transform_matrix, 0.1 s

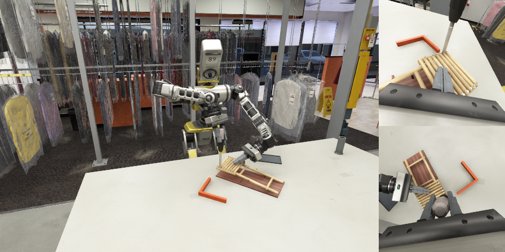R 557 -99 222, 36 17 -92, 42 -91 0, 27. L 550 -14 76, 1 -89 -46, -100 0 -1, 0. Base. Camera 1436 -471 630, -92 22 -34, 24 97 -2
right matrix: 0.833 0.423 0.357 0.557 0.386 -0.906 0.172 -0.099 0.396 -0.005 -0.918 0.222; gripper: 0.027
left matrix: -0.007 -1.000 0.009 0.550 -0.462 -0.005 -0.887 -0.014 0.887 -0.010 -0.462 0.076; gripper: 0.000
base: 0.000 0.000 0.000

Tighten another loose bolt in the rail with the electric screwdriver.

right matrix: 0.835 0.424 0.352 0.558 0.388 -0.906 0.171 -0.099 0.391 -0.006 -0.920 0.220; gripper: 0.000
left matrix: -0.001 -1.000 0.004 0.549 -0.472 -0.003 -0.882 -0.013 0.882 -0.003 -0.472 0.070; gripper: 0.005
